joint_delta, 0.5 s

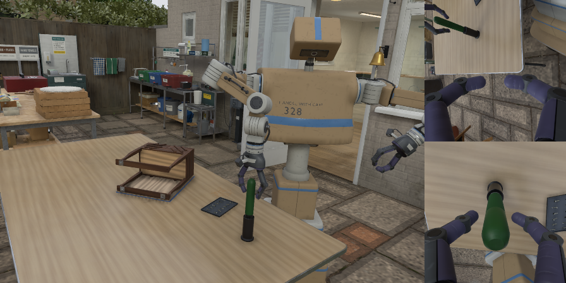R joints 107 25 -122 93 -64 14 -68, 425 -241 184, 0 0 -100, -71 -71 0, 47, tips 0 -32 146, 0 31 147. L joints 82 56 -75 107 -62 25 87, 384 178 281, 0 -70 -71, -50 62 -61, 23, tips 0 20 130, 0 -20 130. Torso joints 548. Base. Camera 1455 -330 654, -96 -5 -28, -6 100 4

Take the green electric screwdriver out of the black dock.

R460489470483547467499497t500502500i500499500 L500500500500500501500501t500500500i500500500
